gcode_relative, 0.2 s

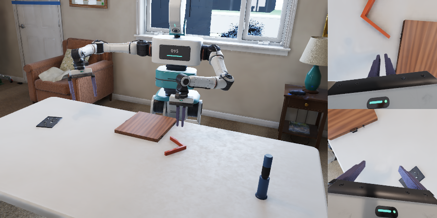R 461 -488 150, 18 21 -96, 74 -67 -1, 126. L 523 115 70, 0 -1 -100, 2 -100 1, 16. Base. Camera 2025 326 767, -91 -19 -37, -21 98 3

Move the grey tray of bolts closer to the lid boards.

T1 G91 G1 X15.8 Y-36.0 Z-16.1 A2.5 B-2.2 C-8.8 S125.9
